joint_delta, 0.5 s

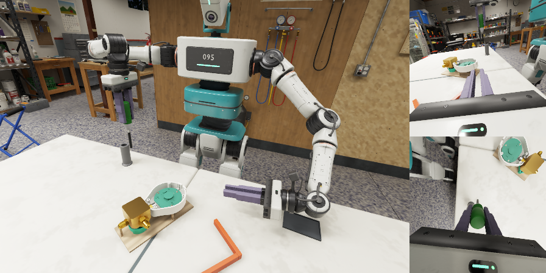R joints 92 57 -82 119 -85 98 -29, 391 -238 256, 0 1 -100, 100 2 0, 33. L joints 37 49 -64 57 -24 80 -120, 446 199 94, 1 -99 -15, -100 -1 0, 14. Torso joints 398. Base. Camera 933 280 540, -84 -30 -45, -36 93 4

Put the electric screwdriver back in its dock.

R461658502569478477408467 L500499500499500500500500
